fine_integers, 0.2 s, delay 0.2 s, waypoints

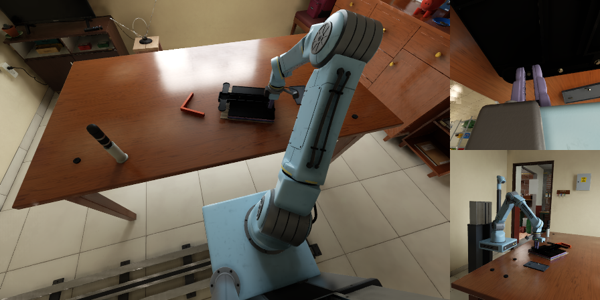R 558 -195 60, 0 0 -100, 93 -36 0, 12. Base. Camera 7 168 630, 52 -13 -84, -24 -97 0
55752,-19501,6035,-25870,-17775,13,1171,0,0,0

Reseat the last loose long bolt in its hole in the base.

55762,-19519,5927,-25824,-17746,-99,1128,-1,48,2
